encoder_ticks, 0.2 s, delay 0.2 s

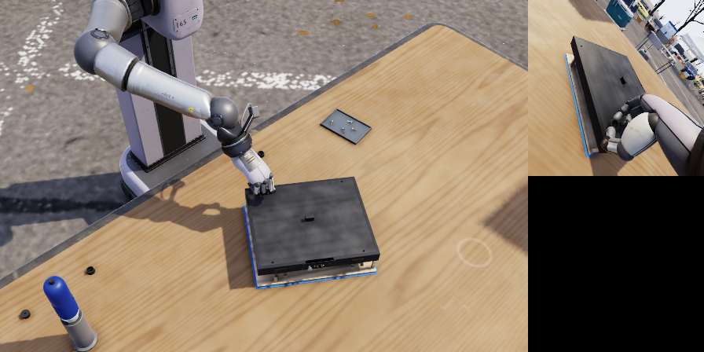R joints 109 43 59 79 -91 -45 41, 635 -189 839, -4 9 -100, 100 -1 -4, 6, tips 14 25 90, 15 51 91, 6 37 59, -8 34 52. Torso joints 647. Base. Camera 1203 -697 1788, -47 43 -77, 66 75 1
3294,2541,2719,2946,1014,1535,2520,6,14,25,90,15,51,91,6,37,59,-8,34,52,647,0,0,2048

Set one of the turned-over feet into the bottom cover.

3292,2540,2718,2946,1012,1537,2521,5,14,26,90,15,49,91,6,37,59,-8,34,52,637,0,0,2048
